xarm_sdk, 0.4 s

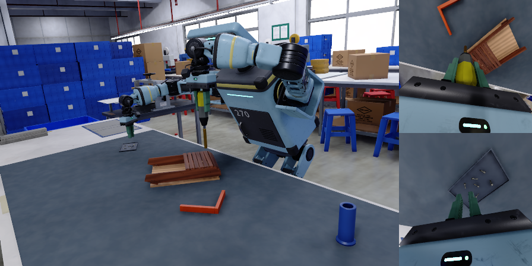R 484 -621 64, 0 0 -100, 86 50 0, 15. L 506 153 316, 0 0 -100, 10 -100 0, 33. Base. Camera 1129 1002 513, -56 -79 -27, -80 59 -8
right.set_servo_cartesian([484.2, -620.5, 64.1, -179.9, 0.0, 120.2])
right.set_gripper_position(118)
left.set_servo_cartesian([506.1, 152.8, 316.2, -180.0, -0.2, 5.5])
left.set_gripper_position(257)
base.move(0.0, 0.0, 0.0)

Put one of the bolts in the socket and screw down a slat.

right.set_servo_cartesian([482.3, -620.3, 29.9, -179.8, -0.1, 117.8])
left.set_servo_cartesian([506.0, 152.8, 317.4, -180.0, -0.2, 5.5])
left.set_gripper_position(3)
